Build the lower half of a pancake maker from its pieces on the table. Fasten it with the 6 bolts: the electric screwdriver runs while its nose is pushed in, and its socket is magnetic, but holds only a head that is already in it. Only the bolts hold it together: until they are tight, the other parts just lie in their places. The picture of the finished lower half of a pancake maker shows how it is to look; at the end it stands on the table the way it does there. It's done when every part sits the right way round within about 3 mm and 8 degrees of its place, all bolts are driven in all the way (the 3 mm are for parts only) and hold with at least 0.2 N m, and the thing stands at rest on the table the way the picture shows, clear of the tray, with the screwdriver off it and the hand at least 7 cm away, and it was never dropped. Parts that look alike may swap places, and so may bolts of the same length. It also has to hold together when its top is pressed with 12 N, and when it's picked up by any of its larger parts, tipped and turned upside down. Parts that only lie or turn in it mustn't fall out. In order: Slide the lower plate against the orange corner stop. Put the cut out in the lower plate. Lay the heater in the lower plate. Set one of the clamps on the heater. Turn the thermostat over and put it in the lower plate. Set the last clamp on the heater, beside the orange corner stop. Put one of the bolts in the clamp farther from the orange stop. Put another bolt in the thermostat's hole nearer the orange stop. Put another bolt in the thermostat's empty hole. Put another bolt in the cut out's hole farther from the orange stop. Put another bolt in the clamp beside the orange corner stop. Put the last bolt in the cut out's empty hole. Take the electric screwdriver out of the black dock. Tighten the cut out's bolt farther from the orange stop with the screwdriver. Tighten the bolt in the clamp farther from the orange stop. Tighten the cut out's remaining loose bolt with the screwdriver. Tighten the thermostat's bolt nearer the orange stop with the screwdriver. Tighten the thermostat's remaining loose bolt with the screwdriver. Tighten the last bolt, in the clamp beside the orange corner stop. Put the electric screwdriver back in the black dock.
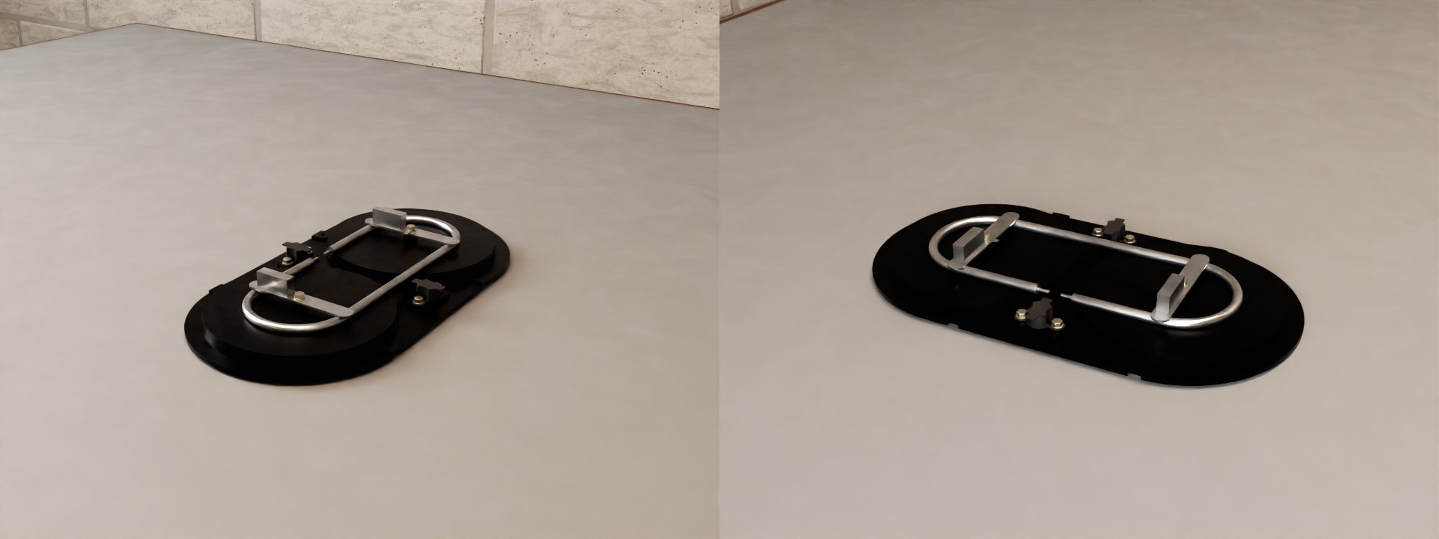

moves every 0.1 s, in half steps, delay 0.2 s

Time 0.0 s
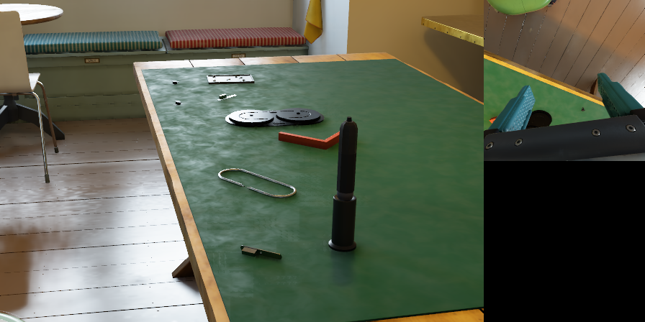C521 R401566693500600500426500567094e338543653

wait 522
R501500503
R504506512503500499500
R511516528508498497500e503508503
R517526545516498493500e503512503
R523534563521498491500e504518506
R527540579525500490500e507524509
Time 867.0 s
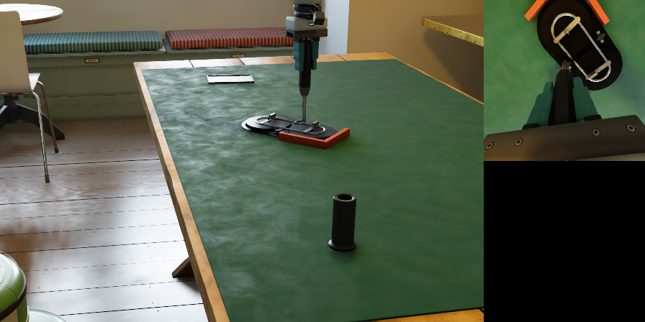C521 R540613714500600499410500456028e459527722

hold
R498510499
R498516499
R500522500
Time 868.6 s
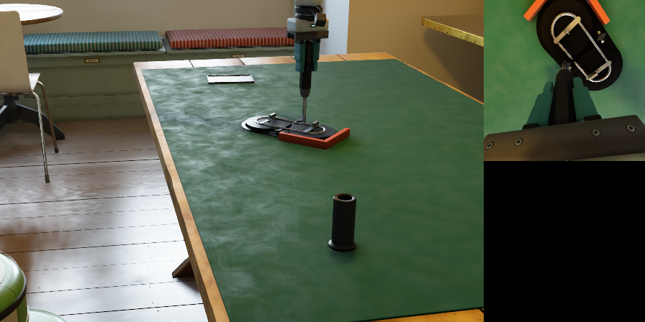C521 R540614714499600499410499456028e460527721

hold
hold
R496534499
hold
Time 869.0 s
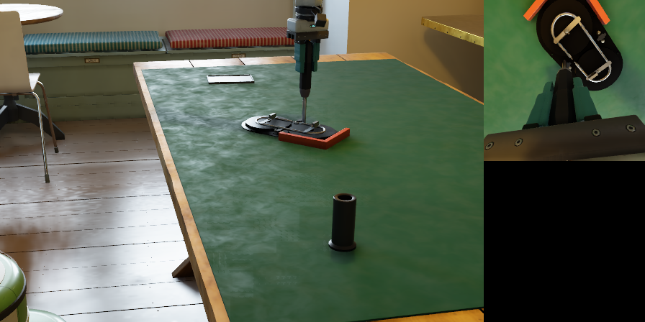C521 R540614714499600499410499456028e460528721

hold
R497534497
hold
hold
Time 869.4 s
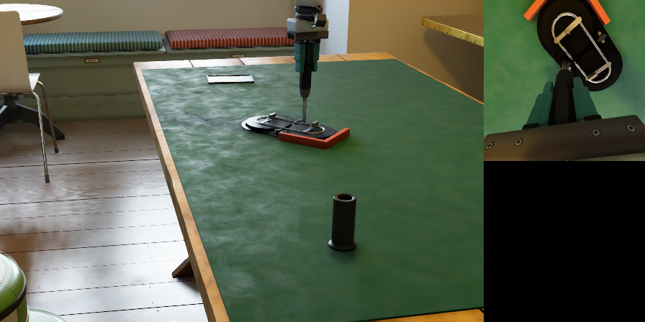C521 R540614714499600499410499456028e460528721

hold
hold
hold
hold
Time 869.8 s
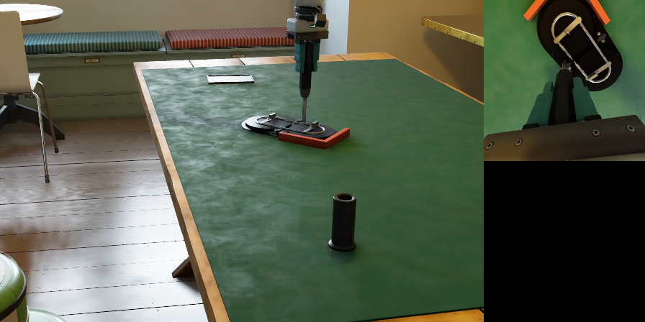C521 R540614714499600499410499456028e460528721

hold
hold
hold
hold
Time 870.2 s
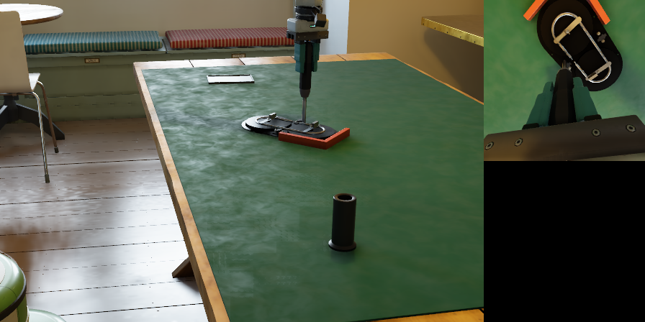C521 R540614714499600499410499456028e460528721

hold
hold
hold
R497532497
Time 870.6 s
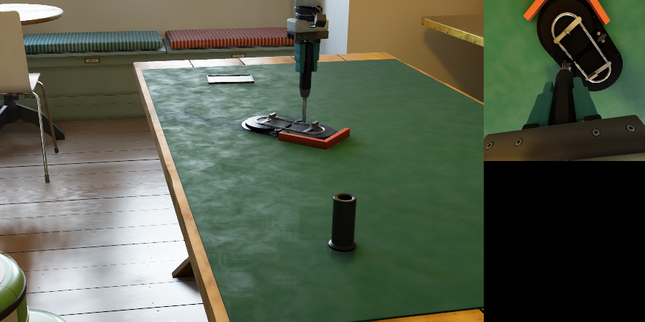C521 R540614714499600499410499456028e460528721

R497528497
R496522494504500495500
R494516489508500495500
R488510480516500491500
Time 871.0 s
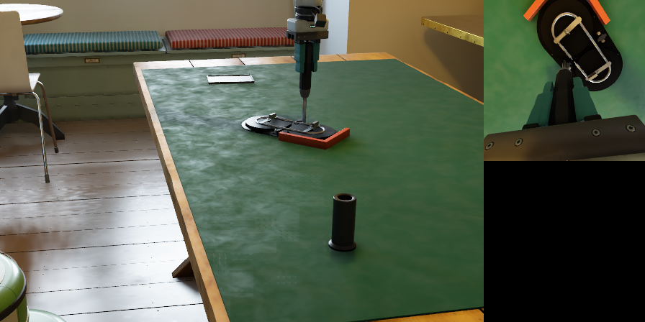C521 R540614714499600499410499456028e460528721

R483508472522498487500
R478508463530498484500
R478510457534500483500
R480512458534502485500
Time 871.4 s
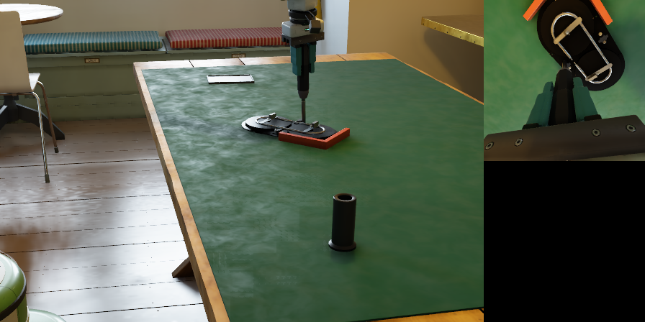C521 R538615709506599513411512456028e457528723

R481510465528502489500
R487500478516500493500
R493488491505500498500
R497472503492502505500
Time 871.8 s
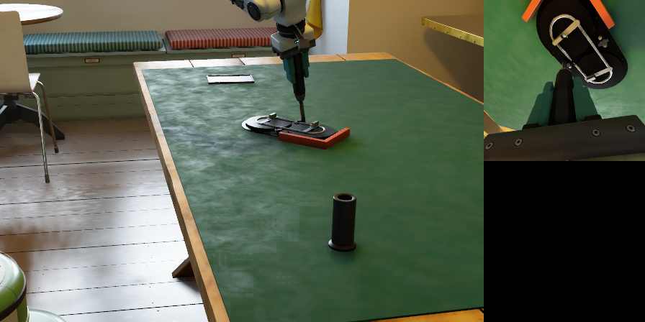C521 R534616701517592536413531463028e456533721

R495462513481504510500
R492458516468506516500
R483460515462508520500
R473472502462512520500
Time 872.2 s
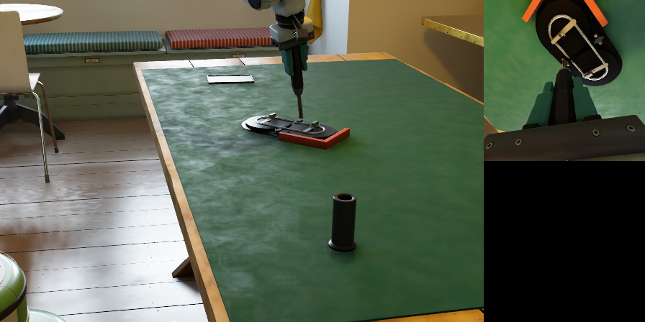C521 R533610702513595527411523462028e454528723

R461488489468512516500
R457500477479508511500e471504508
R457508473489504506500
R465510474
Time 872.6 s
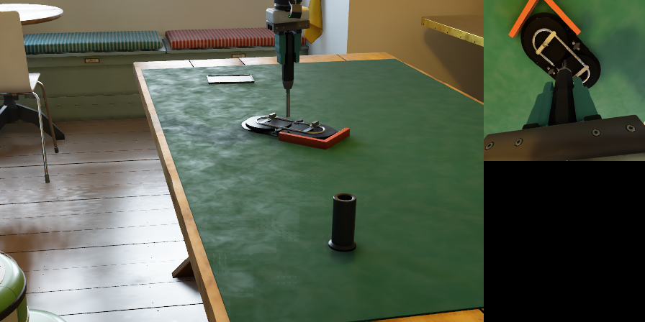C521 R526606701501600501406502466028e447522728

R475508482
R487504490
R495502496
hold
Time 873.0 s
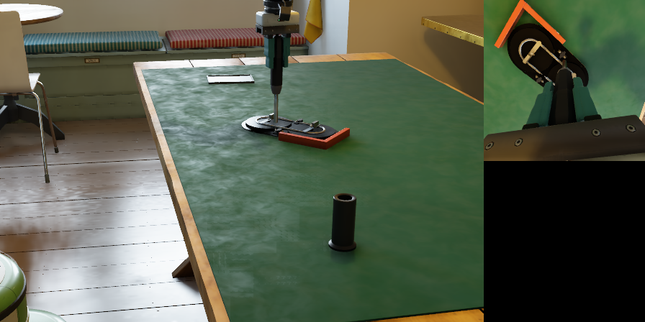C521 R521608697500600499406500466028e444524728

hold
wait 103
R512498492
R529498481
R529498481
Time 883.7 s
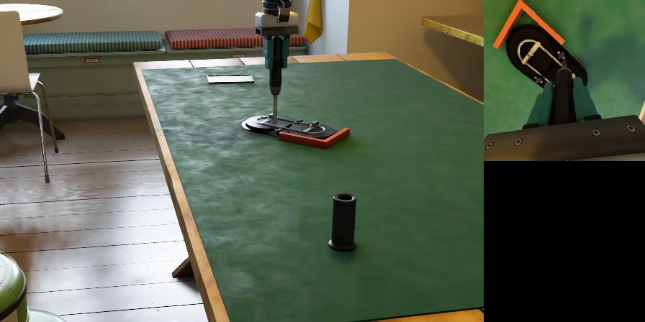C521 R521609697500600499406500466028e444524728

hold
hold
hold
R501498498
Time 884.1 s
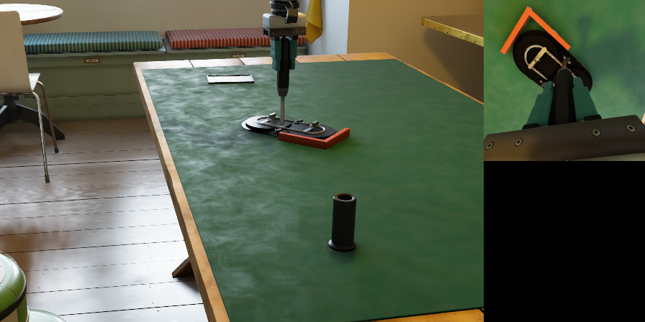C521 R525609694500600499406500466028e449525727

hold
hold
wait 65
R505498498502492505500
R515500495505480510500
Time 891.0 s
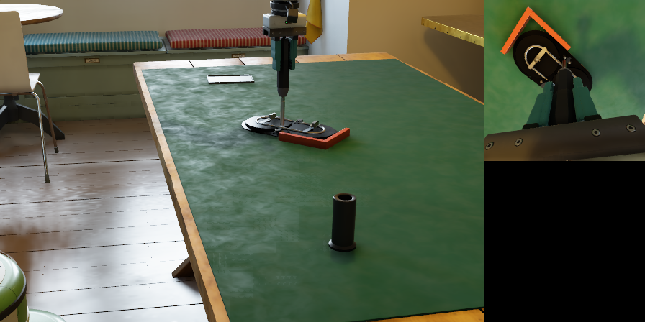C521 R525609694500600499406500466028e449525727

R526504493504464517500
R534508494506448524500
R536512497505444526500
R530512499502452522500
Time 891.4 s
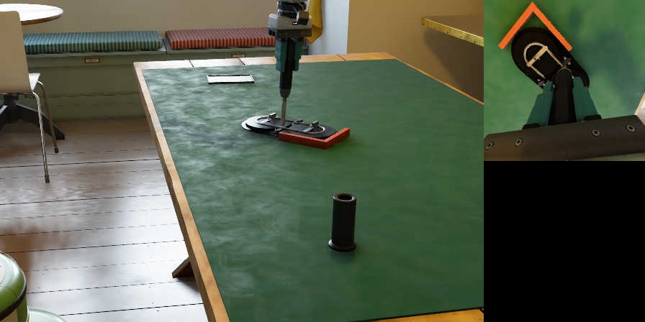C521 R528609693493600501412494453028e456525724

R518508503501468515500
R507506503500484506500
R504504501
R502502501500500500500
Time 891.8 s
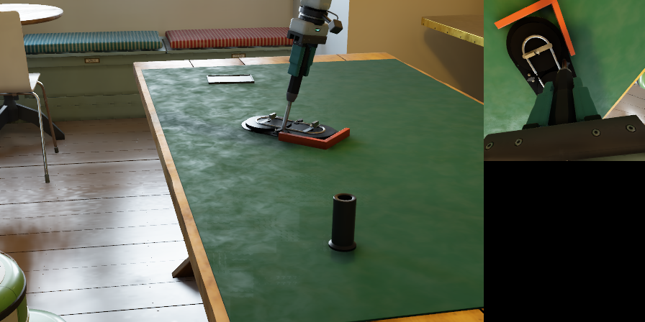C521 R534612693477597497435482426028e469527716

R498500499
R493498497501500498500
R486496499501500492500
R480494496501500486500
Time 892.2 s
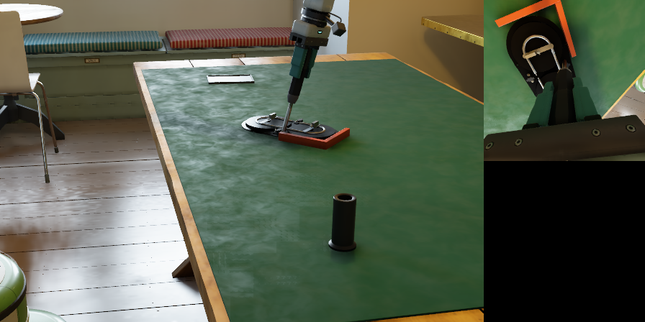C521 R534613693477597497436482426028e469528716

R475494497501500481500e440512528
R474496496502500479500
R474496496502500479500
R474496496501500481500
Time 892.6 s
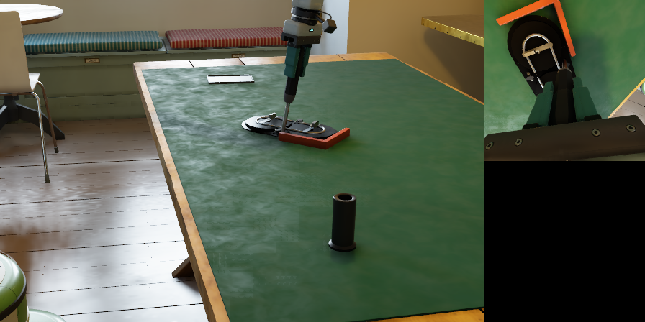C521 R530613693486599498434490425028e461529720

R479498498499500487500
hold
hold
R500498500500500500500
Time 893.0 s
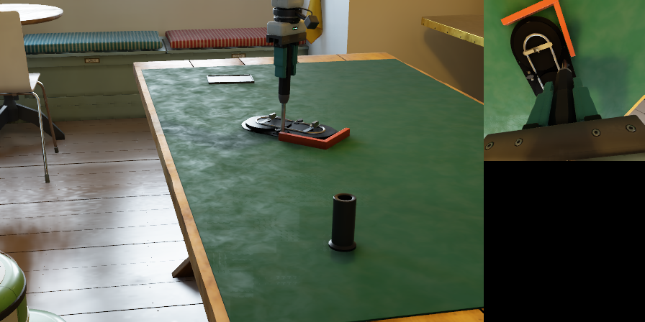C521 R526612692500600499434499425028e449531724

hold
hold
hold
hold
